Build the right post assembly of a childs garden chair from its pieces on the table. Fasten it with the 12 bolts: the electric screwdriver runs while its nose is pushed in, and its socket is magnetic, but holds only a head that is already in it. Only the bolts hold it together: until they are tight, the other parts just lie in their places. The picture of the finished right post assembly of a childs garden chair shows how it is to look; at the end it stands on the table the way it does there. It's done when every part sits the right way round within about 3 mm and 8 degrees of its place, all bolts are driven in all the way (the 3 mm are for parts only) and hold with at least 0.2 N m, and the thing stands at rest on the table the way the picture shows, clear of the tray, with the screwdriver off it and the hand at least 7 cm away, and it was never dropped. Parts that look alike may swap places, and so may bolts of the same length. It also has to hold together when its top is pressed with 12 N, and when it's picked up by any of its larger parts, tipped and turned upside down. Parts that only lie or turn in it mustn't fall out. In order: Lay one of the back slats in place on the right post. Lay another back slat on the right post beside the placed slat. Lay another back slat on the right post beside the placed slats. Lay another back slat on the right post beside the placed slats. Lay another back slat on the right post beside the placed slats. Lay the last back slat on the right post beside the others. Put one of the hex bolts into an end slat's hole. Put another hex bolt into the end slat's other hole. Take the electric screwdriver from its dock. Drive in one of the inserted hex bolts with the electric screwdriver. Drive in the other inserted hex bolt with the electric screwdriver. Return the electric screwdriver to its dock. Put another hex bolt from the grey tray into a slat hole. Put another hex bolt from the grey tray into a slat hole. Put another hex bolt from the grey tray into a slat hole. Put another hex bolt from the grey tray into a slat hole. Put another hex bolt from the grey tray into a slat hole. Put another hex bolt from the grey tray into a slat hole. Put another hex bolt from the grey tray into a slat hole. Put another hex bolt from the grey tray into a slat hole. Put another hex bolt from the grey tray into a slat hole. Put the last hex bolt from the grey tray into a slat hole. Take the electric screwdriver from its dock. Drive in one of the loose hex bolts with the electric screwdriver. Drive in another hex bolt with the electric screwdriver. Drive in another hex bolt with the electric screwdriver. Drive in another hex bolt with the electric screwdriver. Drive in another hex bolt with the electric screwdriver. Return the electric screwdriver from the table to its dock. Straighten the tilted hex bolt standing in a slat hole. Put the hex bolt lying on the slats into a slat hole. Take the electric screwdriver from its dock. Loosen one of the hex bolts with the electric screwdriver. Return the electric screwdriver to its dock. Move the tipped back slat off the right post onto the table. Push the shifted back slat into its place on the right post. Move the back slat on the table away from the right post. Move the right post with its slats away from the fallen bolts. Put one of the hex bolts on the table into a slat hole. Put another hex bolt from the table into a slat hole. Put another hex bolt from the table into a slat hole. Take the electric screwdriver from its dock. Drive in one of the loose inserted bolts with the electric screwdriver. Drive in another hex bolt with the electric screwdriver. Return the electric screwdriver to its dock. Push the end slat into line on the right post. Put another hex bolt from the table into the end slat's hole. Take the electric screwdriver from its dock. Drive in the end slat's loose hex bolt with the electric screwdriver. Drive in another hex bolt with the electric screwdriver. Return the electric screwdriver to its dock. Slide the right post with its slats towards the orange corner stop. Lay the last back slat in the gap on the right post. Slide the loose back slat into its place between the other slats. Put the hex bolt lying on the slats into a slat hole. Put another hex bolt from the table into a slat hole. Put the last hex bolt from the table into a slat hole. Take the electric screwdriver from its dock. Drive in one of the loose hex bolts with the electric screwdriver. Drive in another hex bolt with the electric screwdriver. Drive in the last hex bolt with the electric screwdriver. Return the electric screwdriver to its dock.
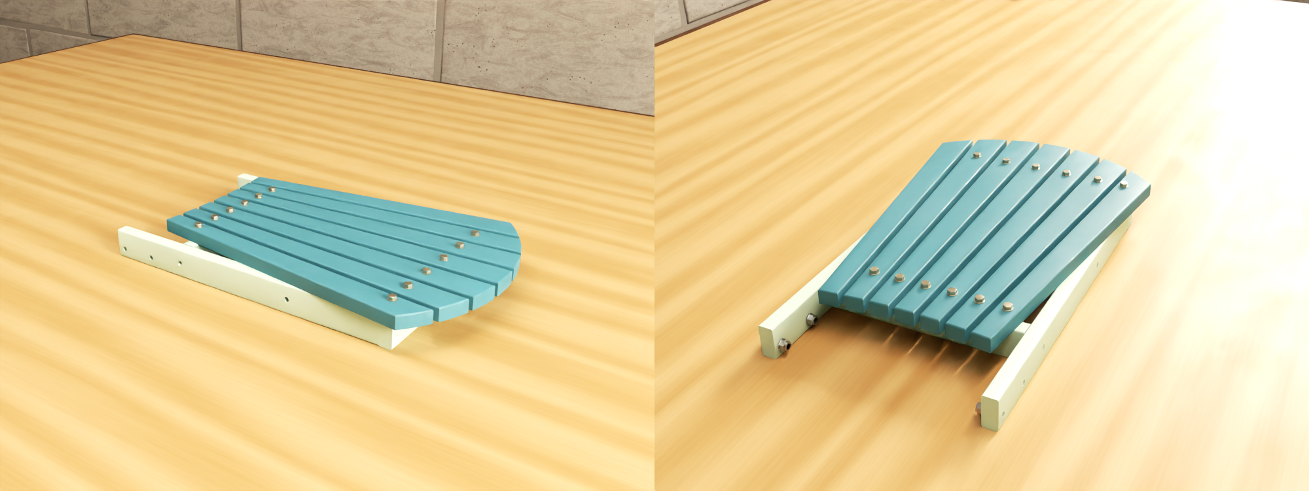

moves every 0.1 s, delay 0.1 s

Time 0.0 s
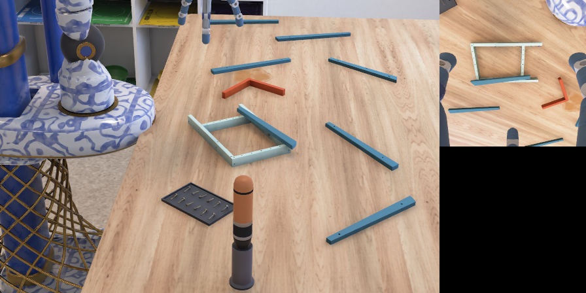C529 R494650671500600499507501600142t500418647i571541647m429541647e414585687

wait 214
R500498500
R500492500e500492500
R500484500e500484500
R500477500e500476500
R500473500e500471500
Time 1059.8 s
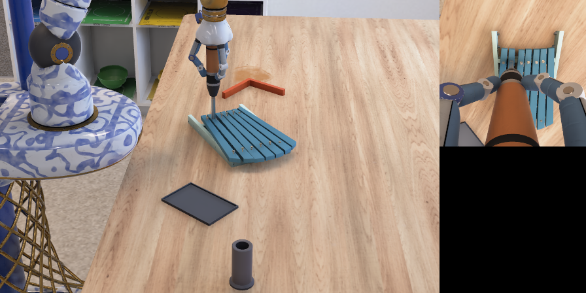C529 R497685682499600506600502493029t500475646i520509645m484512643e447570643

hold
hold
hold
hold
hold
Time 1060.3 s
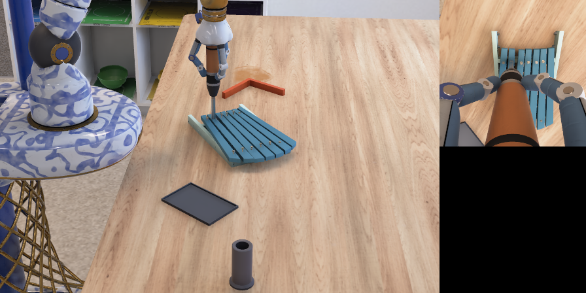C529 R497685682499600506600502493029t500475646i520509645m484512643e447570643

hold
hold
hold
hold
hold
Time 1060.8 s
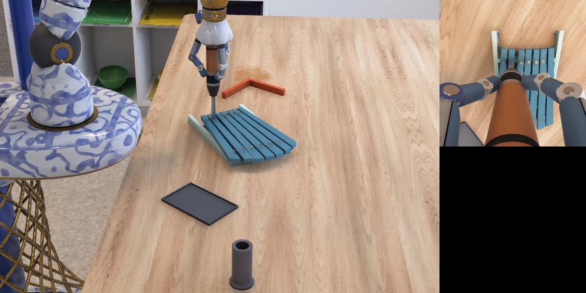C529 R497685682499600506600502493029t500475646i520509645m484512643e447570643

hold
hold
hold
hold
hold
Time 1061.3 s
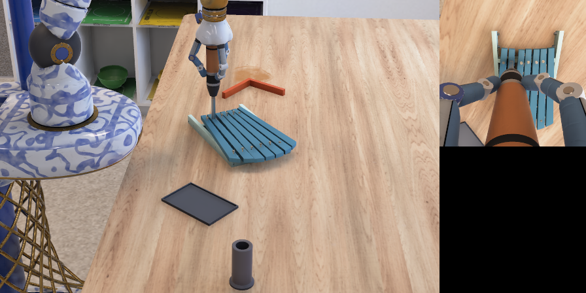C529 R497685682499600506600502493029t500475646i520509645m484512643e447570643

hold
hold
hold
hold
hold
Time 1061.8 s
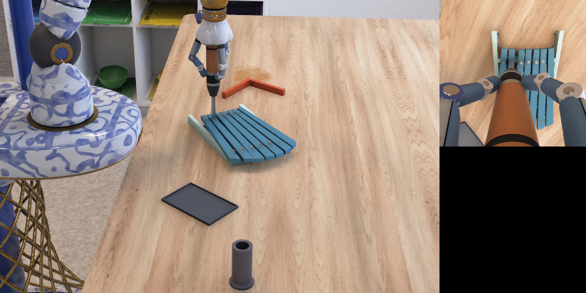C529 R497685682499600506600502493029t500475646i520509645m484512643e447570643

hold
hold
hold
hold
hold
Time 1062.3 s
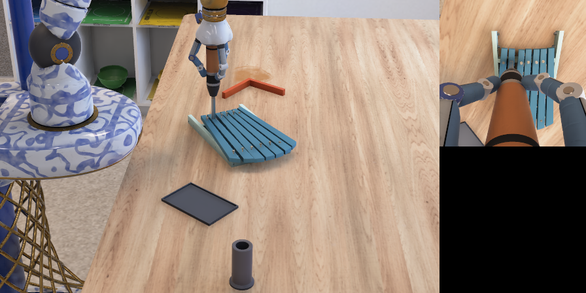C529 R497685682499600506600502493029t500475646i520509645m484512643e447570643

hold
hold
hold
hold
hold
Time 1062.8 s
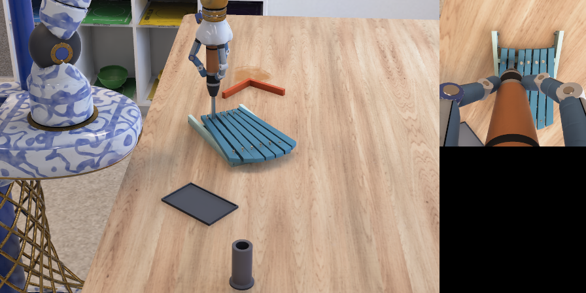C529 R497685682499600506600502493029t500475646i520509645m484512643e447570643

hold
hold
hold
hold
hold
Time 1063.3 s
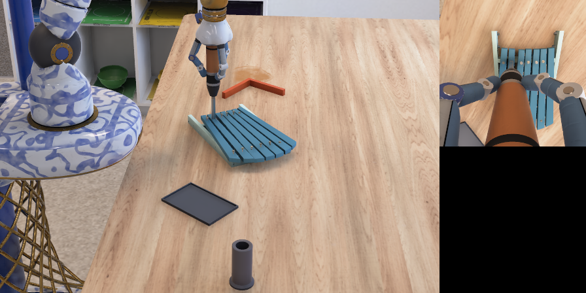C529 R497685682499600506600502493029t500475646i520509645m484512643e447570643

hold
hold
hold
hold
hold
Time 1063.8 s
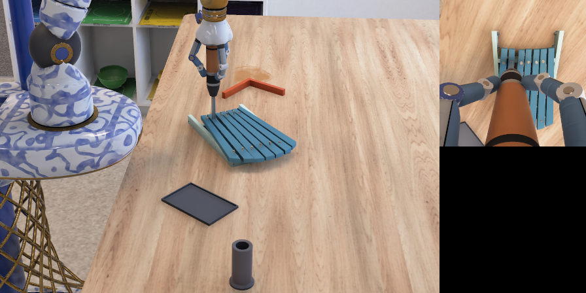C529 R497685682499600506600502493029t500475646i520509645m484512643e447570643

hold
hold
hold
hold
hold
